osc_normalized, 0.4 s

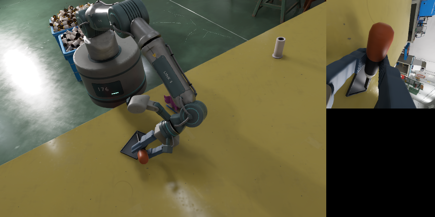R 615 204 62, 9 -84 -54, -19 -55 81, 28. Base. Camera 1142 394 781, -70 -10 -71, -1 99 -13

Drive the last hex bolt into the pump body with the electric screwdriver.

[0.016, -0.001, -0.038, 0.388, 0.130, 0.163, 1.00, 0.000, 0.000, 0.000]
